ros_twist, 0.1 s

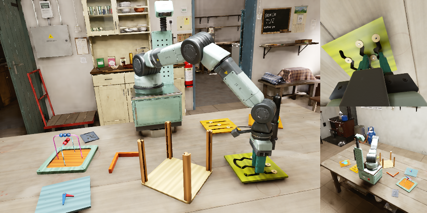R 496 308 34, 0 -1 -100, 96 -28 0, 32. Camera 1130 -139 536, -94 14 -33, 16 98 -6

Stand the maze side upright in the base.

twist: {linear: {x: 0.002, y: 0.002, z: -0.004}, angular: {x: 0.00, y: 0.00, z: 0.00}}
gripper: {position: 0.032}
